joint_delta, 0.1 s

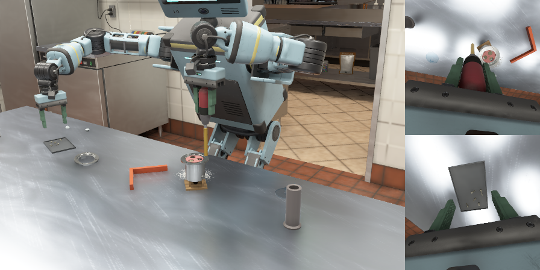R joints 137 63 -123 83 -80 75 -58, 533 -480 108, 0 0 -100, 97 -26 0, 71. L joints 133 49 -87 95 101 -103 48, 522 285 284, 0 -1 -100, 1 -100 1, 36. Torso joints 383. Base. Camera 1439 1007 630, -73 -59 -34, -62 79 -3

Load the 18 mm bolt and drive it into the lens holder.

R453495501449504464460460 L501500500500501499501490 B500500500
